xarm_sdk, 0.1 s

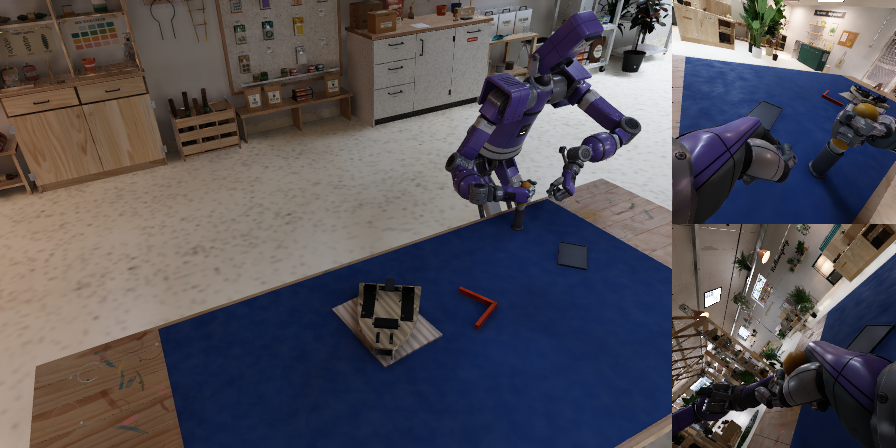R 365 -261 167, -17 98 -5, 99 17 3, 0, tips 36 63 104, 20 36 72, 5 34 71, -10 32 66. L 388 -190 100, -33 -65 -68, -94 32 15, 0, tips 35 -65 102, 21 -42 64, 5 -40 64, -10 -38 58. Base. Camera 1526 -1659 1104, -76 35 -54, 45 89 -5
right.set_servo_cartesian([365.4, -260.7, 166.9, 149.8, -86.8, 129.9])
right.set_gripper_position(0)
right.move_thumb(35.8, 62.5, 103.5)
right.move_index(19.5, 35.5, 72.0)
right.move_middle(5.5, 34.2, 71.2)
right.move_ring(-9.5, 31.7, 66.0)
left.set_servo_cartesian([388.0, -189.6, 99.5, 168.0, -45.7, -100.4])
left.set_gripper_position(0)
left.move_thumb(34.7, -64.7, 102.2)
left.move_index(21.0, -42.3, 63.8)
left.move_middle(5.2, -40.0, 63.9)
left.move_ring(-10.3, -38.1, 58.3)
base.move(0.0, 0.0, 0.0)

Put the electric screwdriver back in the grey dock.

right.set_servo_cartesian([363.9, -259.9, 163.3, 166.5, -87.8, 112.8])
right.set_gripper_position(73)
right.move_thumb(26.8, 16.5, 126.6)
right.move_index(21.5, 67.5, 124.0)
right.move_middle(4.5, 63.2, 116.2)
right.move_ring(-10.5, 43.7, 102.0)
left.set_servo_cartesian([388.2, -189.5, 99.5, 168.0, -45.7, -100.4])
left.move_thumb(34.6, -65.3, 101.9)
left.move_index(21.1, -42.1, 64.6)
left.move_middle(5.3, -40.4, 64.0)
left.move_ring(-10.4, -38.2, 59.1)
base.move(0.0, 0.1, 0.0)
